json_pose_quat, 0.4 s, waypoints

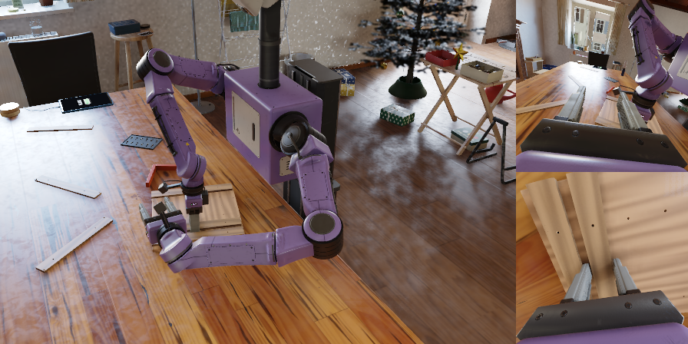R 330 41 33, 3 -1 -100, -27 -96 0, 42. L 470 160 217, 0 -100 1, -100 0 0, 58. Base. Camera 701 1264 987, -37 -77 -52, -90 44 0
{"right": {"position": [0.330, 0.041, 0.033], "rotation": [0.001, 0.991, -0.134, 0.013], "gripper": 0.042}, "left": {"position": [0.470, 0.160, 0.217], "rotation": [0.502, 0.499, -0.498, 0.502], "gripper": 0.058}, "base": [0.000, 0.000, 0.000]}

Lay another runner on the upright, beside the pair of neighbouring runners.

{"right": {"position": [0.330, 0.042, 0.121], "rotation": [0.001, 0.991, -0.135, 0.014]}, "left": {"position": [0.470, 0.160, 0.218], "rotation": [0.502, 0.498, -0.498, 0.501]}}
